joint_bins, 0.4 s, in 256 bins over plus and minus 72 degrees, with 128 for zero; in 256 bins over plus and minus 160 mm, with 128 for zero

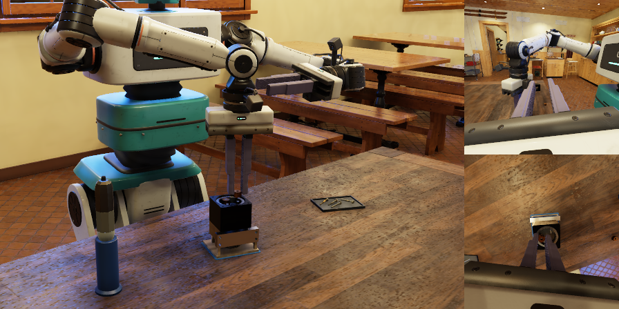R joints 108 12 -113 84 -69 75 -91, 481 -32 893, -1 0 -100, -40 -91 0, 16. L joints 42 67 -43 113 -21 53 -70, 399 96 1078, 0 -100 0, -98 0 18, 30. Torso joints 311. Base. Camera 1441 -697 1311, -79 54 -29, 56 83 2

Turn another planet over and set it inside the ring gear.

128 128 128 128 127 128 128 0 128 128 128 128 128 128 128 60 128 128 128 128
